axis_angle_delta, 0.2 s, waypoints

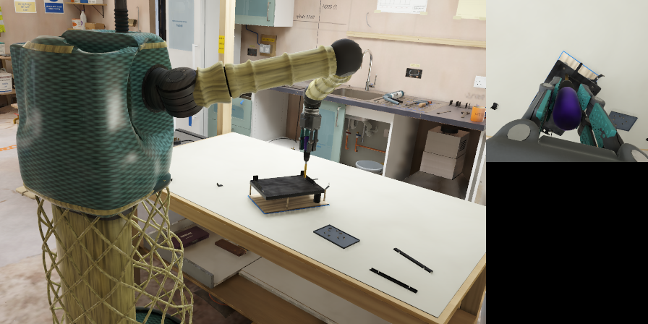R 727 -418 232, -3 0 -100, -39 -92 1, 32. Base. Camera -1014 -1028 800, 83 44 -34, 48 -87 4

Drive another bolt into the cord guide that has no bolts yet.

position: 0.2 0.1 0.0; rotation: -0.88 -0.47 -0.03 0.4; gripper: 0.0
base: 0.0 0.0 0.0
